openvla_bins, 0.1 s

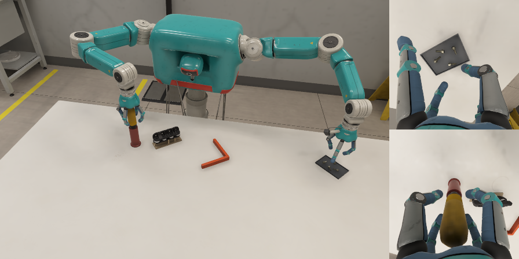R -268 -48 1199, -3 76 64, 96 20 -20, 59, tips 0 -36 124, 37 0 123, 0 36 123, -36 0 123. L 602 85 1178, -2 77 64, -81 -39 44, 40, tips 0 27 123, 90 0 114, 0 -27 123, -90 0 114. Base. Camera 1649, 2 -77 -64

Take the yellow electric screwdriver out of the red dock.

128 130 129 128 128 128 120 128 128 128 128 128 128 128 128 128 128 128 128 128 128 128 128 128 128 81 128 128 128 128 128 128 128 128 128 128 128 128 128 128 128
